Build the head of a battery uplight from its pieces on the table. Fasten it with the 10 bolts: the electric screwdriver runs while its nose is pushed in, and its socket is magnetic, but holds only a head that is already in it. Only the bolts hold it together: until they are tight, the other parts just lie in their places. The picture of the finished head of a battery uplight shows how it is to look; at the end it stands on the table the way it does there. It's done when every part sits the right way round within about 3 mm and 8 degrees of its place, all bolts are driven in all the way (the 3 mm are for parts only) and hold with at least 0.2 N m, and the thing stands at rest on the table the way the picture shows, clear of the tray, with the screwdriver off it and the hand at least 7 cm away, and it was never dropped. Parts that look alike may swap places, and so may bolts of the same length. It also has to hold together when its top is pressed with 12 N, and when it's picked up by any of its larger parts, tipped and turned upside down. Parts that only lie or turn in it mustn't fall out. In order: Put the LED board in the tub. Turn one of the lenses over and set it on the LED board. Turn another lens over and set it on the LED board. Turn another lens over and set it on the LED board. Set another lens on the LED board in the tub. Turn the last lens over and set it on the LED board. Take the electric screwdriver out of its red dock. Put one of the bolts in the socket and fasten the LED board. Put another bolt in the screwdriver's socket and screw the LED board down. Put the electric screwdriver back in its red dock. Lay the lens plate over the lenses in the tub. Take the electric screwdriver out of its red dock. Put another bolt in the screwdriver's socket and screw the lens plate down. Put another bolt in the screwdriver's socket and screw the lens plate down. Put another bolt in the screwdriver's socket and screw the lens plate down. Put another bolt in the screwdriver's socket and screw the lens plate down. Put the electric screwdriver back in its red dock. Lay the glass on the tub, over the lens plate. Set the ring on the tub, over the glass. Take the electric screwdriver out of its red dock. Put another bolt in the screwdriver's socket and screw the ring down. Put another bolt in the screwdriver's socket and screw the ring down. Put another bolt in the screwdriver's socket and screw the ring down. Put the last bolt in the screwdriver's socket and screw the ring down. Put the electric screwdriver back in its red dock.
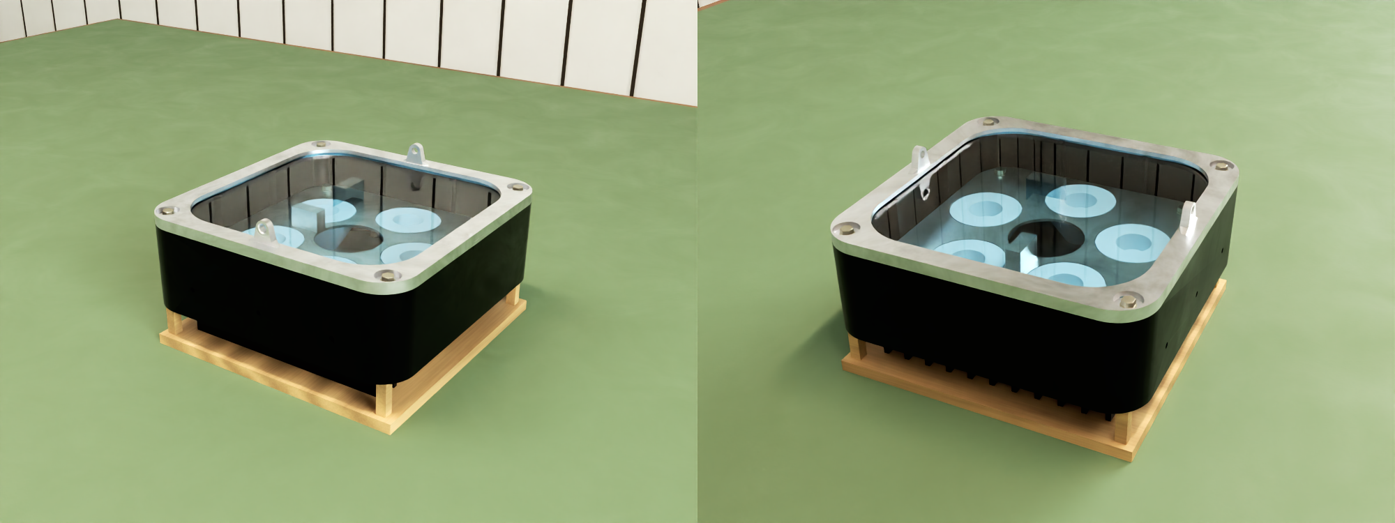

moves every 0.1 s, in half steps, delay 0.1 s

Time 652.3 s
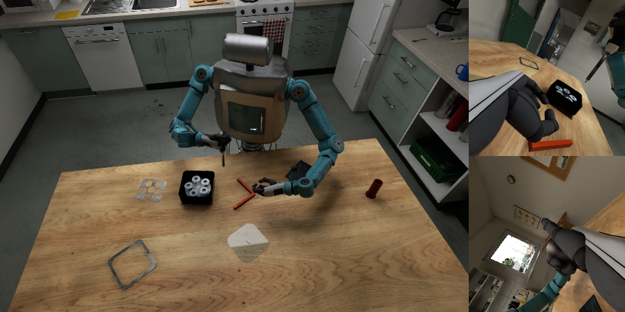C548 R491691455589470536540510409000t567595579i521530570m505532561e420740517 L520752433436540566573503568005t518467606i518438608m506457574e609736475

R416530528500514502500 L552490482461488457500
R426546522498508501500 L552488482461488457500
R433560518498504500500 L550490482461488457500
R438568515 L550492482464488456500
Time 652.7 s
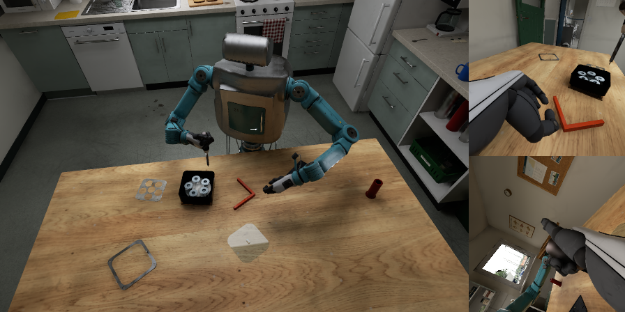C548 R474699460592471526530510405000t567595579i521530570m505532561e412744533 L532752429450575544567502574005t518467606i518438608m506457574e623723475

R453568513e499512537 L548490483464488456500
R468562510 L548492483466488454500
R484556506 L548494483468490455500
R496554501 L546494483470490455500
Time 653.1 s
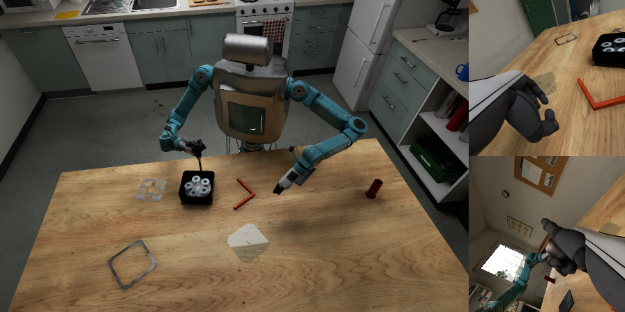C548 R465713463592470526530509405000t566595579i521530570m505532561e412747542 L543751424476596517560501580005t518467606i518438608m506457574e629712476

R502552500 L535496486476490465500
R502546500 L523498489484494475500
R501536502 L514498493491498485500
R502522500
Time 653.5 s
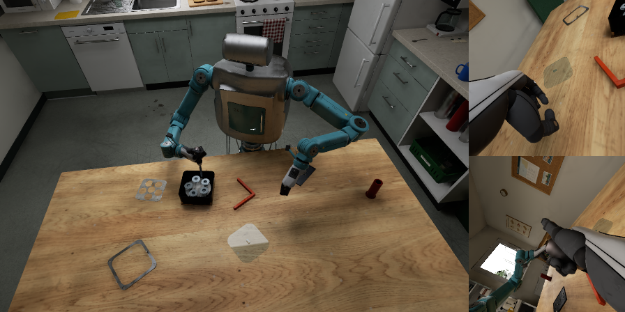C548 R465723463592470526530509405000t566595579i521530570m505532561e416750544 L551750420498600500556501583005t518467606i518438608m506457574e629710475

R502510500
hold
hold
hold
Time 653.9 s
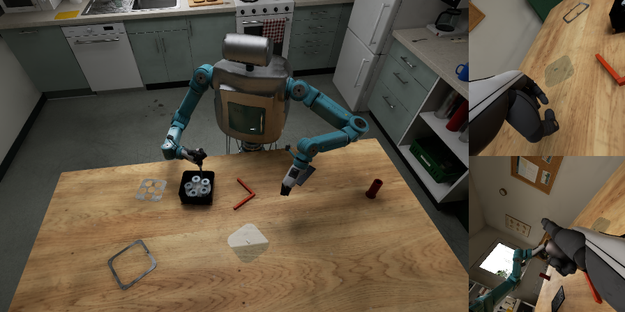C548 R465726463592470526530509405000t566595579i521530570m505532561e417751545 L551750420499600500556500583005t518467606i518438608m506457574e629710474

hold
R500500500
hold
hold
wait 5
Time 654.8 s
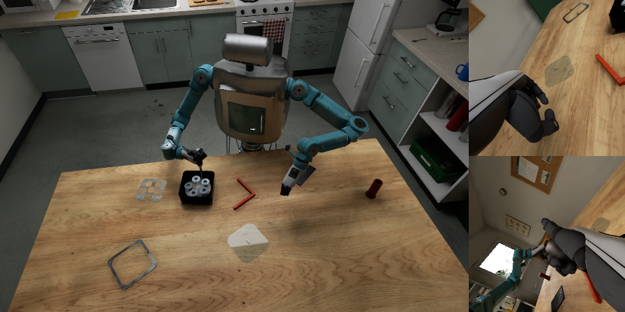C548 R465726463592470526530509405000t566595579i521530570m505532561e417751545 L551750420499600500556500583005t518467606i518438608m506457574e629710474

hold
hold
hold
hold
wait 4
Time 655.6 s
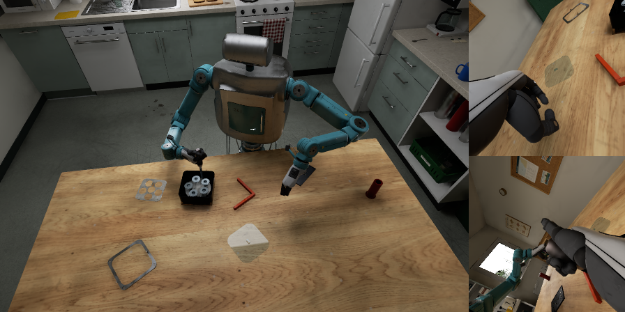C548 R465726463592470526530509405000t566595579i521530570m505532561e417751545 L551750420499600500556500583005t518467606i518438608m506457574e629710474

hold
hold
hold
hold
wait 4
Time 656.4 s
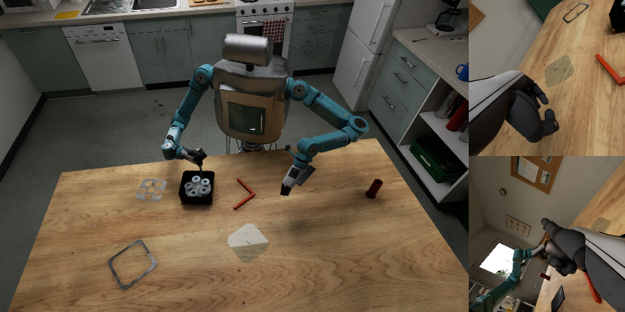C548 R465726463592470526530509405000t566595579i521530570m505532561e417751545 L551750420499600500556500583005t518467606i518438608m506457574e629710474

hold
hold
hold
hold
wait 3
